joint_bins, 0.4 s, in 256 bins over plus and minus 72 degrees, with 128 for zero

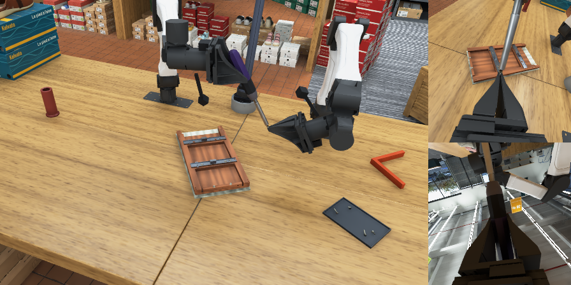R joints 31 15 93 -27 23 9, 384 85 317, -16 99 6, -99 -16 2, 27. L joints -9 4 118 55 28 94, 368 174 174, 15 -87 -48, -98 -18 1, 1. Camera 1211 289 725, -77 -26 -59, -34 94 3

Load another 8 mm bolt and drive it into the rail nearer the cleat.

128 128 128 128 128 128 57 128 128 127 130 128 128 0
